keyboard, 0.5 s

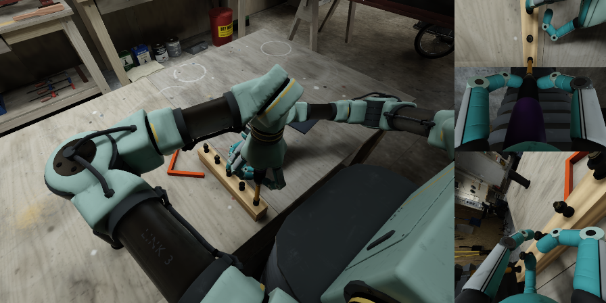R -16 559 385, -73 37 -57, 30 93 23, 10, tips 0 0 147, 17 10 109, -16 10 108. L 58 457 281, -1 100 0, 38 0 92, 26, tips 0 21 132, 20 -11 134, -17 -12 133. Base. Camera 661, -4 78 62, 100 5 0

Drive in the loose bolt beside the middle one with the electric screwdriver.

L> f13 s1 x16 index -1 -2 -2 middle -1 2 1
